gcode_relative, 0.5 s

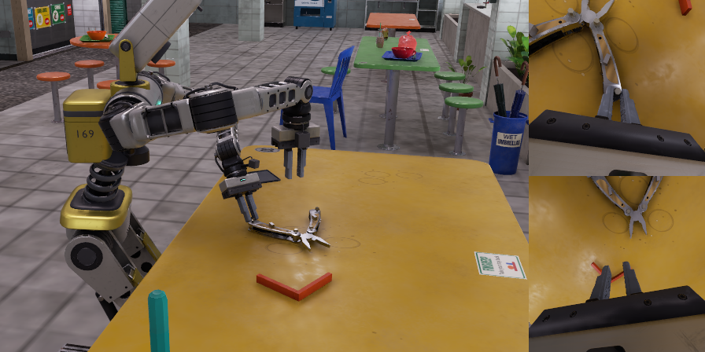R 459 -201 242, 0 0 -100, 93 35 0, 22. L 363 -12 41, 30 -52 -80, -87 -49 -1, 13. Base. Camera 271 -1623 747, 7 94 -34, 100 -7 1

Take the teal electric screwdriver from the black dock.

T1 G91 G1 X-1.2 Y-1.6 Z0.0 A0.0 B0.0 C-0.5 S22.2
T2 G91 G1 X0.3 Y0.0 Z1.7 A-0.2 B0.1 C0.0 S23.5
